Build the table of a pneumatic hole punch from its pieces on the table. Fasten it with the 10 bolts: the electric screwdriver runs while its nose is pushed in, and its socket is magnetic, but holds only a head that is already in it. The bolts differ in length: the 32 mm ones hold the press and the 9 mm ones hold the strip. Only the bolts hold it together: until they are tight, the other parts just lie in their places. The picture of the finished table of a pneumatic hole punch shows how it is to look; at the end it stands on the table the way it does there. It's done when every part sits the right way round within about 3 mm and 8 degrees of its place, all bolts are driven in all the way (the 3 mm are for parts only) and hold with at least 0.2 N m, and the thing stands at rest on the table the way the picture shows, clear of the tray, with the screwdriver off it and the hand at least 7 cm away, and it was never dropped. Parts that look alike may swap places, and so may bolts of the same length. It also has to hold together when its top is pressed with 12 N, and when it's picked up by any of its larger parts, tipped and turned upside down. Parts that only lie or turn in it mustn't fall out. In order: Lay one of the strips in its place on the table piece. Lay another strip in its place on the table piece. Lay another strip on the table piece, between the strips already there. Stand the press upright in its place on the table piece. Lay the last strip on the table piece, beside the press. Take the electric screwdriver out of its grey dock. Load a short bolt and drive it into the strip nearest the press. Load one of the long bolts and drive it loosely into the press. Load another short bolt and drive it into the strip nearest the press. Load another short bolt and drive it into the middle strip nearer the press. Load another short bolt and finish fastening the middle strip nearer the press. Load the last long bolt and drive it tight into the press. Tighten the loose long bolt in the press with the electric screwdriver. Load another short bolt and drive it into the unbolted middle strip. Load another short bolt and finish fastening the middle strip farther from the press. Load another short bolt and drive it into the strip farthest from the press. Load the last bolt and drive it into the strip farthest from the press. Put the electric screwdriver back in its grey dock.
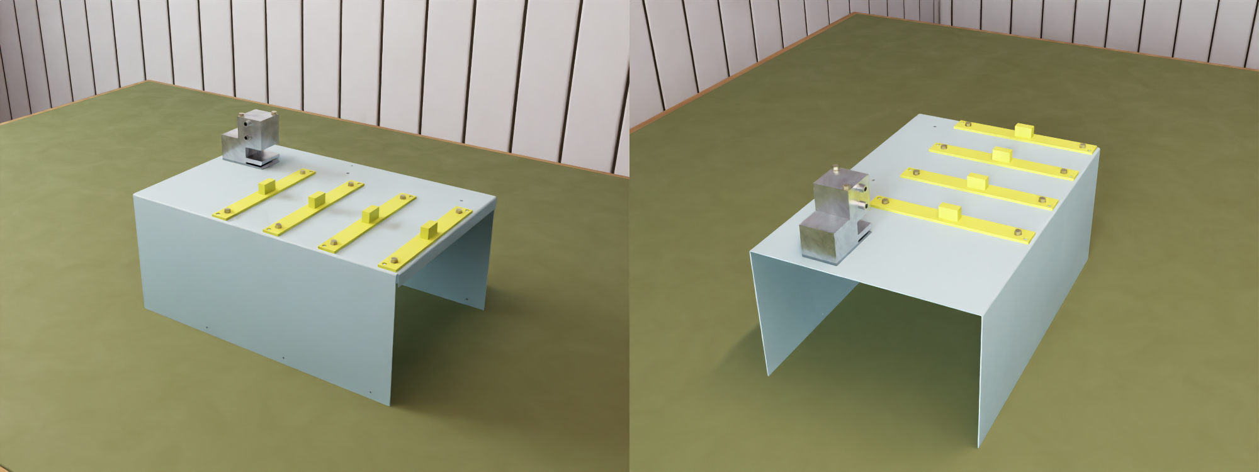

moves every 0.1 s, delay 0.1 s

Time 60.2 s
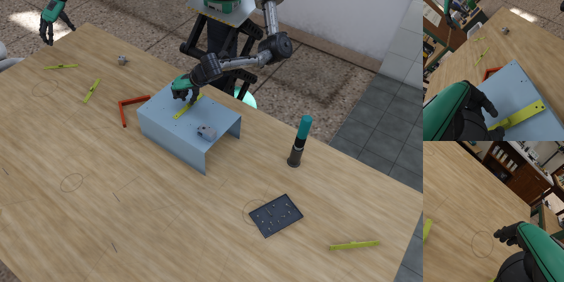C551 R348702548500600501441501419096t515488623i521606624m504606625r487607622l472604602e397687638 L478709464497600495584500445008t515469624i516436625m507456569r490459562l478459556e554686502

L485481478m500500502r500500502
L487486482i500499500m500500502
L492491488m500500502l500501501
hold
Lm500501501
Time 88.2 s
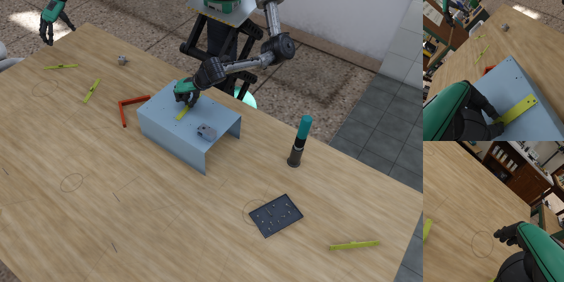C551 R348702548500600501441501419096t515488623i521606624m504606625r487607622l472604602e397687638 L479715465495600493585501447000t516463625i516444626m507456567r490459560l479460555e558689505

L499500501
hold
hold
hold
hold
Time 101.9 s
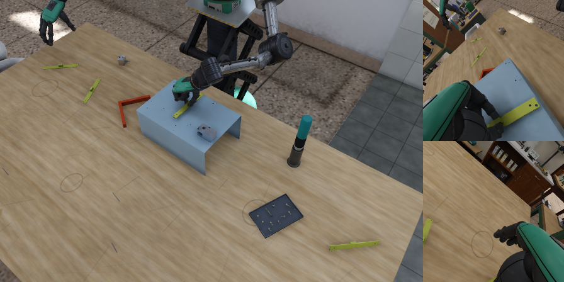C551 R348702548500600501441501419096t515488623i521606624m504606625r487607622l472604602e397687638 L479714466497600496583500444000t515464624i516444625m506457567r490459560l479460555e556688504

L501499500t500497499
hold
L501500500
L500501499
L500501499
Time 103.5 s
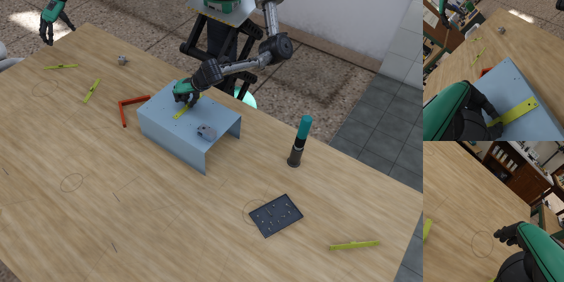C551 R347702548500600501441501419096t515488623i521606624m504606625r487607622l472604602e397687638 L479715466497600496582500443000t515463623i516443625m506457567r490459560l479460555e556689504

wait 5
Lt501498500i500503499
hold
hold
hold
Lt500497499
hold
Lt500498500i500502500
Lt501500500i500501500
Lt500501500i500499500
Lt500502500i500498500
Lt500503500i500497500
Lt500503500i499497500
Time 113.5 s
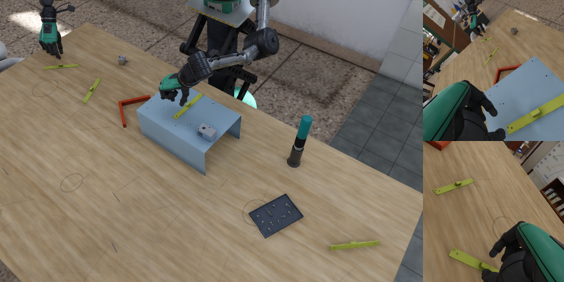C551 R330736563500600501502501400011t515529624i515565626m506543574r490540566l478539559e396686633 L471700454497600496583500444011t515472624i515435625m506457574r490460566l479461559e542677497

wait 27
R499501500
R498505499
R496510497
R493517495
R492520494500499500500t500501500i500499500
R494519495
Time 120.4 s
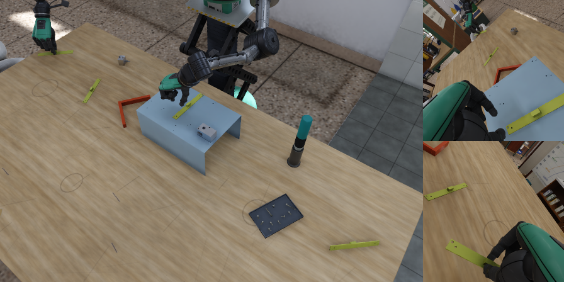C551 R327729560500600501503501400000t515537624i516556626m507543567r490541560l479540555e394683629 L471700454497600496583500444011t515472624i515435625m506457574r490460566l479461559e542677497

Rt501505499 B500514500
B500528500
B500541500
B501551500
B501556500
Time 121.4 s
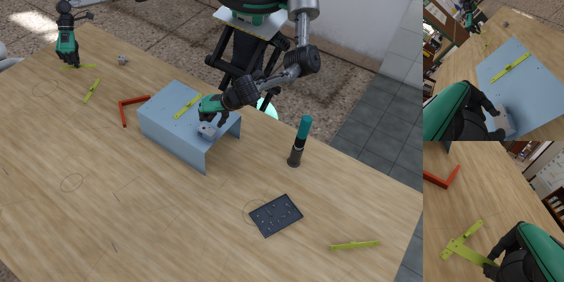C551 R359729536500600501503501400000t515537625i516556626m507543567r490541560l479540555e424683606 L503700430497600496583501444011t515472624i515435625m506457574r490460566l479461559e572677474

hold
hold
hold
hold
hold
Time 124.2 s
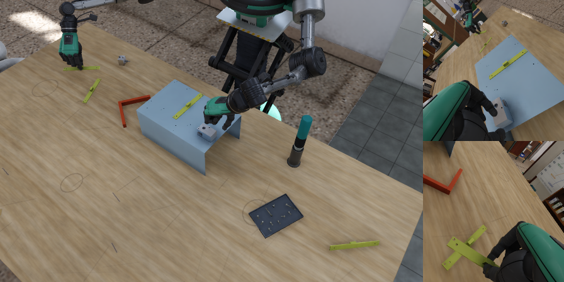C551 R362729534500600501504501400000t516537624i516556626m507543567r490541560l479540555e428683603 L506700428497600496583500444011t515472624i515435625m506457574r490460566l479461559e576677471

R530491484500481500500
R533490483500482500500
R531492485500486500500
R531492484500488499500
R533491482500489499500
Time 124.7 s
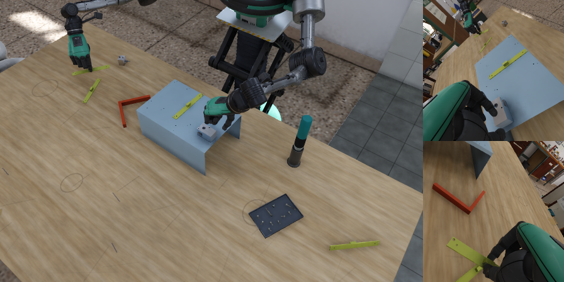C551 R374726527499600501530501405000t516537624i516556626m507543567r490541560l479540555e429685601 L506700428497600496583500444011t515472624i515435625m506457574r490460566l479461559e576677471

R539490479500490500500
R544491478500490500500
R541491479500491499500
R535491483500492499500
R532491484500494499500
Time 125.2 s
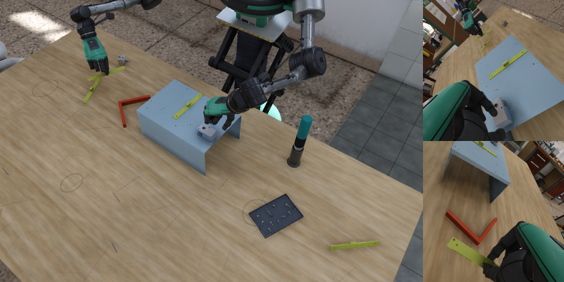C551 R394721516499600500547501412000t516537624i516556626m507543567r490541560l479540555e432688599 L506700428497600496583500444011t515472624i515435625m506457574r490460566l479461559e576677471

R533492483500494499500
R537492481500493500500
R541490479500492500500
R545489477500492500500
R546487476499493499500
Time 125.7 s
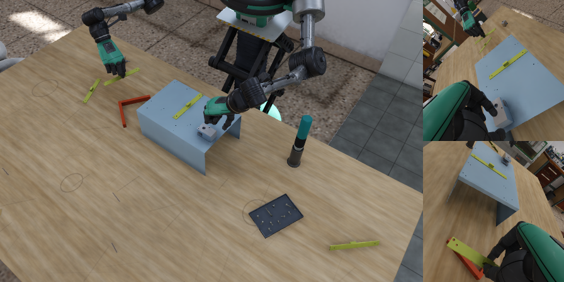C551 R414717506499600501559501419000t516537624i516556626m507543567r490541560l479540555e434691594 L506700428497600496583500444011t515472624i515435625m506457574r490460566l479461559e576677471

R547487475499493499500
R548487475500493500500
R548487474500493500500
R547487473500493500500
R544491475500494499500
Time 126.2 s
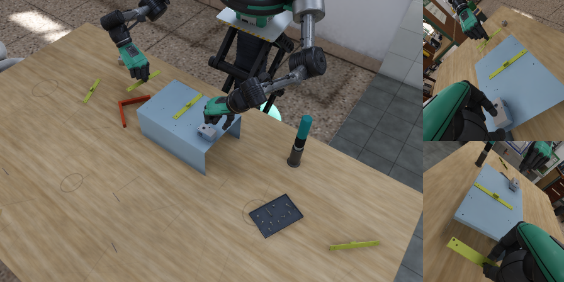C551 R438710492499600500569501428000t516537624i516556626m507543567r490541560l479540555e438692583 L506700428497600496583500444011t515472624i515435625m506457574r490460566l479461559e576677471

R540496479500494499500
R527504487
R513509494499498500500
R503509499
hold
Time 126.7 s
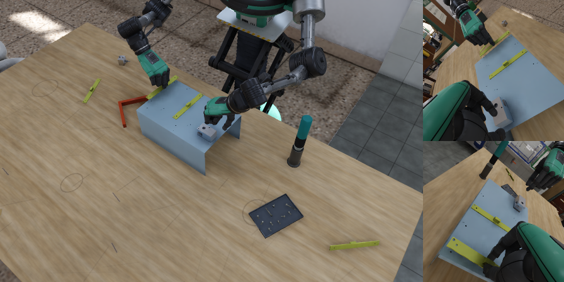C551 R455710483499600501575501434000t516537624i516556626m507543567r490541560l479540555e443692573 L506700428497600496583500444011t515472624i515435625m506457574r490460566l479461559e576677471

hold
hold
hold
hold
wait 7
R500501501499499501500
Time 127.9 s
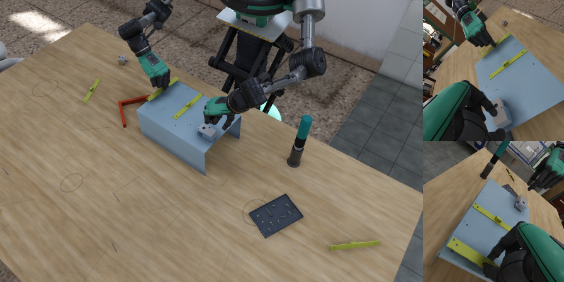C551 R455711483500600500575500434000t516537624i516556626m507543567r490541560l479540555e443693574 L506700428497600496583500444011t515472624i515435625m506457574r490460566l479461559e576677471

R500503501498497502500
R499505501498496502500
R499504501498497502500
R499503501
R500503501
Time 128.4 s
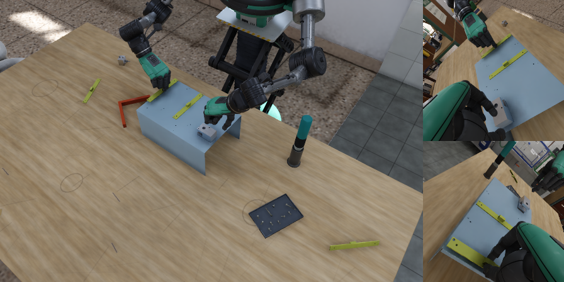C551 R455713483497600497578501437000t516537624i516556626m507543567r490541560l479540555e443693575 L506700428497600496583500444011t515472624i515435625m506457574r490460566l479461559e576677471

R500502501
R500501502
R499500500
R498501499
R500500500
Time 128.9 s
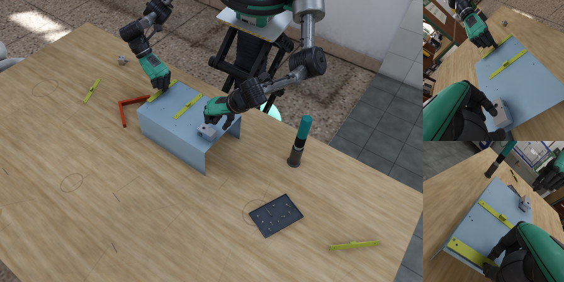C551 R454714483496600497578501437000t516537624i516556626m507543567r490541560l479540555e443694576 L506700428497600496583500444011t515472624i515435625m506457574r490460566l479461559e576677471

hold
R501499500
R500499498
R501499499
R501500501
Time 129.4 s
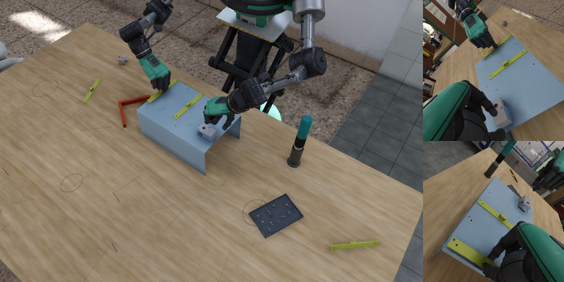C551 R454714483497600497578501437000t516537624i516556626m507543567r490541560l479540555e443694575 L506700428497600496583500444011t515472624i515435625m506457574r490460566l479461559e576677471

hold
R499501500
hold
R500501500
R499501501
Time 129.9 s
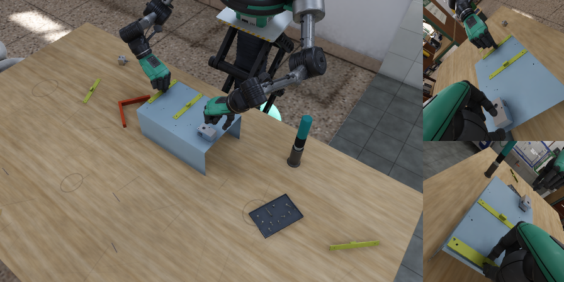C551 R454714483497600497578501437000t516537624i516556626m507543567r490541560l479540555e443694575 L506700428497600496583500444011t515472624i515435625m506457574r490460566l479461559e576677471

R498501502
hold
R499501500t500505499i501494498
R500501499
R502501499
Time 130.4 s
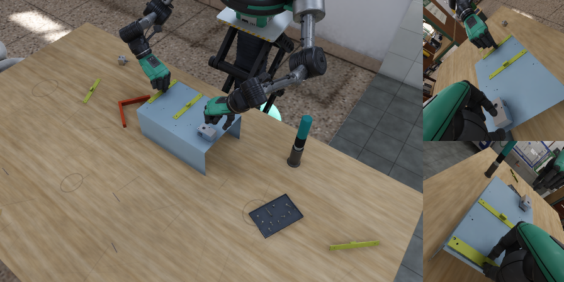C551 R454714483497600497578501437000t516537624i516556626m507543567r490541560l479540555e443694576 L506700428497600496583500444011t515472624i515435625m506457574r490460566l479461559e576677471

hold
hold
R500500500t500505498
R499501500
hold
hold
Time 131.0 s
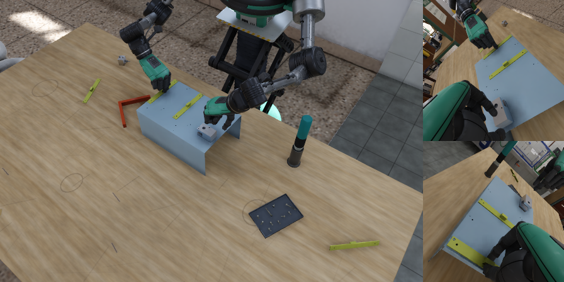C551 R454715483497600497578501437000t516537624i517555626m507543567r490541560l479540555e443694575 L506700428497600496583500444011t515472624i515435625m506457574r490460566l479461559e576677471

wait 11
Rt500502499i500498499
Rt500499500i500501500
hold
Rt500498500i500502500
Rt500498500i500503500
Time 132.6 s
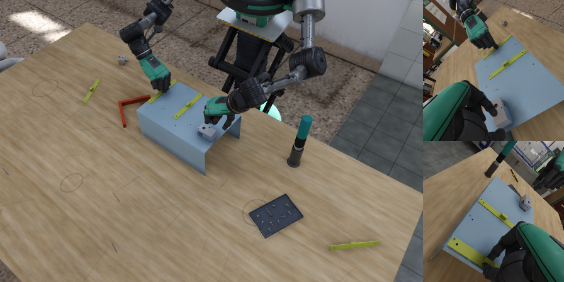C551 R454715483497600497578501437000t516535624i517556626m507543567r490541560l479540555e443694576 L506700428497600496583500444011t515472624i515435625m506457574r490460566l479461559e576677471

Rt500497500i499504500
Rt500496500i499508500m500500502r500500502l500500502
Ri498509500m500501503r500500503
Rt499498500i498508500m500501504l500500503
Rr500500502
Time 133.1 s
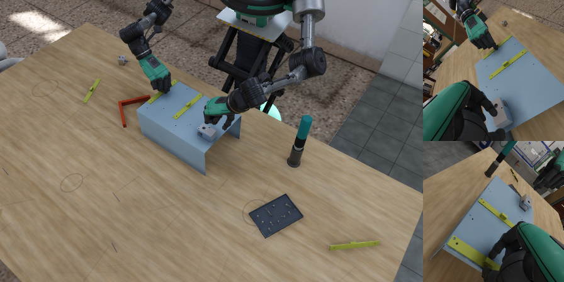C551 R454715483497600497578501437007t516531624i516562625m507544569r490541562l478540556e443694576 L506700428497600496583500444011t515472624i515435625m506457574r490460566l479461559e576677471

R501496501t500499500i499504500m499500502r500500502
R501489501t500498500i499504500m499500502r500500502l500500501
R497480497i500501500
R492473489i500498500r500499501
R487473482t500499500m500499501r500499501l501499501
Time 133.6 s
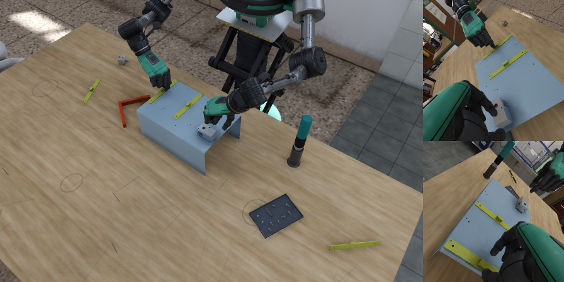C551 R453709482496600497578501437012t515529624i515568625m506544573r490541565l478540558e443693574 L506700428497600496583500444011t515472624i515435625m506457574r490460566l479461559e576677471

R485476478
R485482480
R487487485i500499500
R491493491
hold
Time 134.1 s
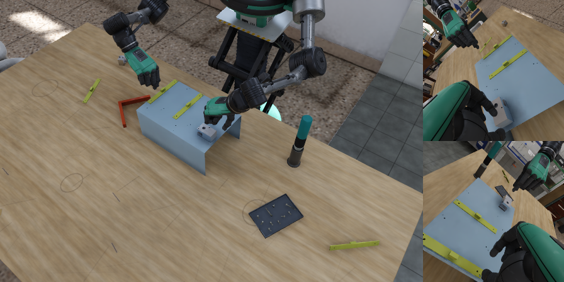C551 R447700474497600497578501437011t515529624i515566625m506543574r490540566l479539559e442682564 L506700428497600496583500444011t515472624i515435625m506457574r490460566l479461559e576677471

hold
hold
hold
hold
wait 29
R497501502502503500500
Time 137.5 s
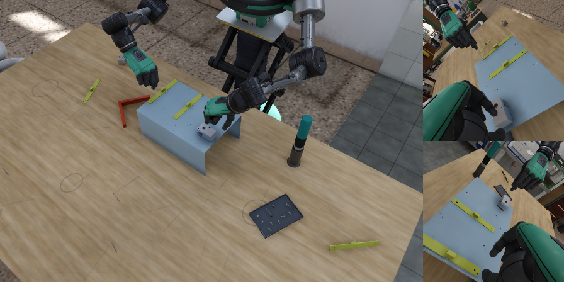C551 R446699473496600497578501437011t515528624i515566625m506543574r490540566l479539559e442681563 L506700428497600496583500444011t515472624i515435625m506457574r490460566l479461559e576677471

R492503505504508500500
R484506509507515500500
R477509512510522500500
R472510515512527501500
R470511517512529501500
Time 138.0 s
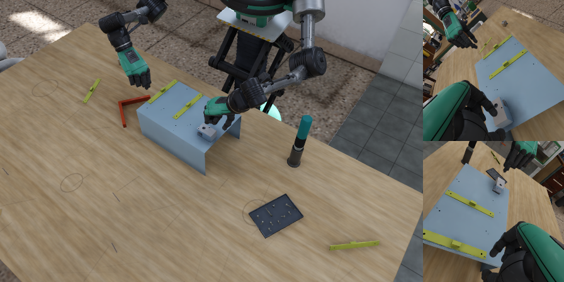C551 R438702477498600510560509420011t515528624i515566625m506543574r490540566l479539559e440682566 L506700428497600496583500444011t515472624i515435625m506457574r490460566l479461559e576677471

R470512519512530501500
R471514520512530501500
R473514518511530502500
R473513516510529502500
R476510514508526502500
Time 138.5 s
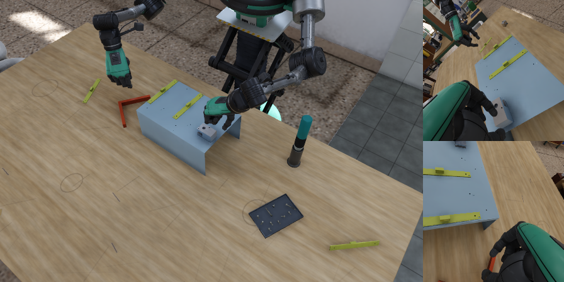C551 R425709487506596528516526405011t515528624i515566625m506543574r490540566l479539559e436683573 L506700428497600496583500444011t515472624i515435625m506457574r490460566l479461559e576677471

R478509512506523503500
R478509514505524503500
R475511517505526504500
R472513519505529504500
R470514518504530505500
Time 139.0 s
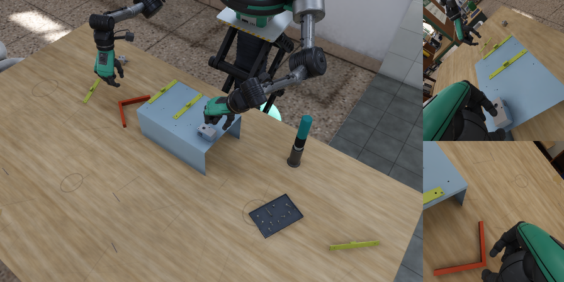C551 R411715496518593534467538414011t515528624i515566625m506543574r490540566l479539559e435685578 L506700428497600496583500444011t515472624i515435625m506457574r490460566l479461559e576677471

R471513517503530506500
R475511515502528506500
R478508514501525506500
R481508514501523506500
R478509516500525507500
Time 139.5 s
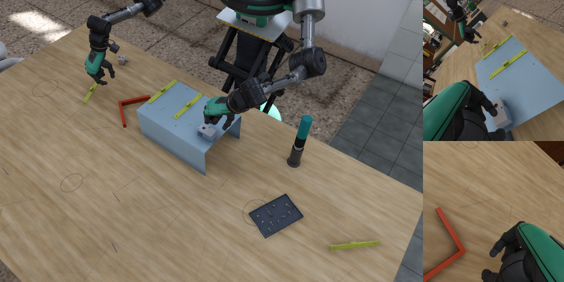C551 R398721504525593526426536443011t515528624i515566625m506543574r490540566l479539559e434687583 L506700428497600496583500444011t515472624i515435625m506457574r490460566l479461559e576677471

R475512519499528509500
R473513521498530510500
R473514521497530511500e500505513
R473514521496530512500
R474514521496529513500
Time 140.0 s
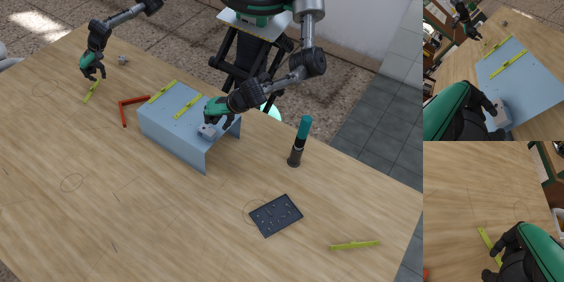C551 R386726513520597513404522482011t515528624i515566625m506543574r490540566l479539559e434689589 L506700428497600496583500444011t515472624i515435625m506457574r490460566l479461559e576677471

R476514520496528513500
R478515519496525512500
R484516514497518509500
R491514508498510505500
R496509503499504502500
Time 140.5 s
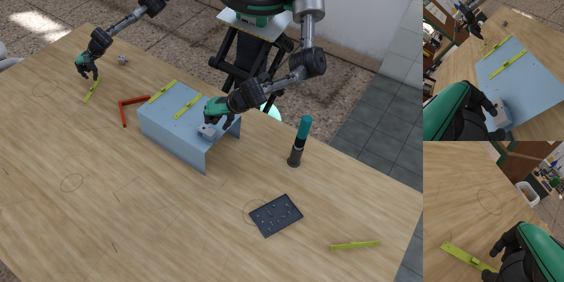C551 R373734523503600501403502526011t515528624i515566625m506543574r490540566l479539559e436693592 L506700428497600496583500444011t515472624i515435625m506457574r490460566l479461559e576677471

hold
R500500500
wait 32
R500501499
R499505498
R498510497
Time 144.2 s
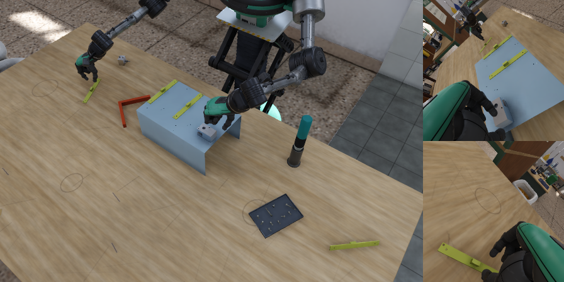C551 R372737524501600500404501529011t515528624i515566625m506543574r490540566l479539559e437693592 L506700428497600496583500444011t515472624i515435625m506457574r490460566l479461559e576677471

R496516496
R495520496
R497519497t501505499i501495499m500500499r500500499l500500499
R498515499m500500497r500500497l500500498
R500511500t500504499m500500497l500500497
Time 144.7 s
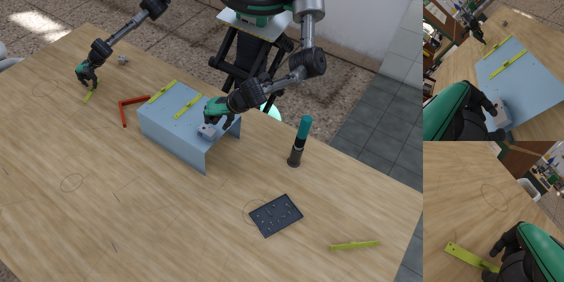C551 R370745522501600500404501529010t515529624i515565625m506543574r490540566l479539559e438694588 L506700428497600496583500444011t515472624i515435625m506457574r490460566l479461559e576677471

R500508500t500502500m500500497r500500497
Ri500499500m500500497r500501497l501501498
Rt500501500m500500497l501501498
Rt500502500i500499500r500501498
Ri500498500l500500499
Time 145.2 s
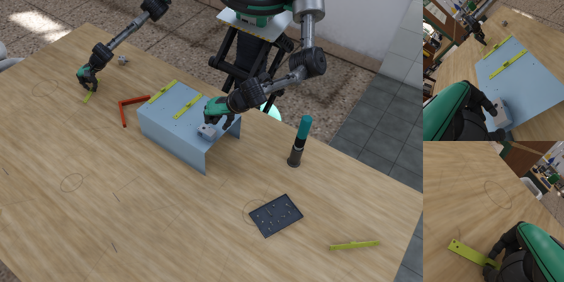C551 R370749522501600500404501529004t516534624i516560624m506543569r490541561l479540555e439695588 L506700428497600496583500444011t515472624i515435625m506457574r490460566l479461559e576677471

Rm500501499
Rt500502500
Ri500498500
hold
Rt500502500
Ri500498499
Rt500502499
Rt500502499
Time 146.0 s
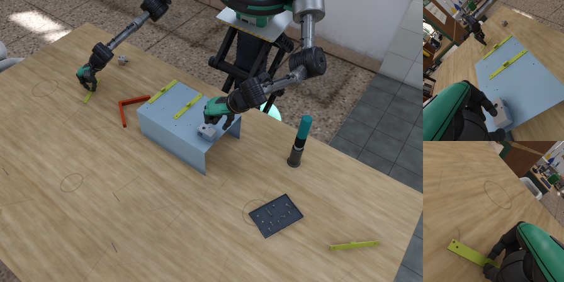C551 R370748522501600500404501529000t516537624i516558625m506544567r490541560l479540554e439695588 L506700428497600496583500444011t515472624i515435625m506457574r490460566l479461559e576677471

R501498501i500498500
hold
hold
hold
hold
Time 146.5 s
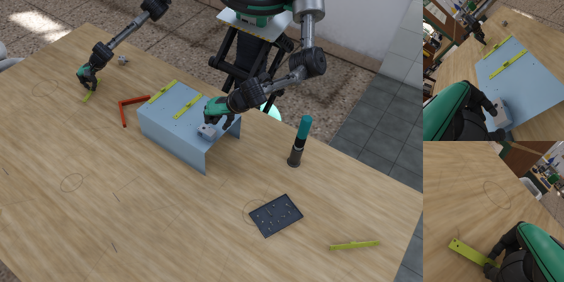C551 R370748522501600500404501529000t516537623i516558625m506544567r490541560l479540554e439695588 L506700428497600496583500444011t515472624i515435625m506457574r490460566l479461559e576677471

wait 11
Rt499502500
hold
Ri500497499
R500498500
R501492500t501503499
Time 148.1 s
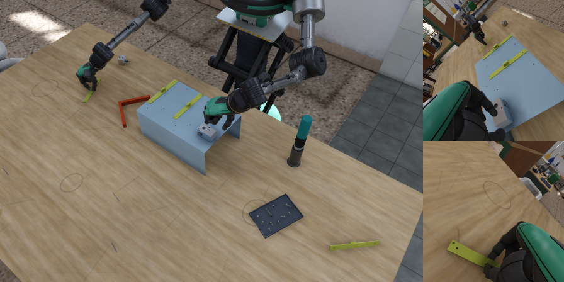C551 R371748522501600500404501529000t515537624i516557625m506544567r490541560l479540554e439695588 L506700428497600496583500444011t515472624i515435625m506457574r490460566l479461559e576677471

R502484499500499500500
R507476496501495498500
R512471493501491495500e492493505
R518473491502487493500
R522478490502483492500
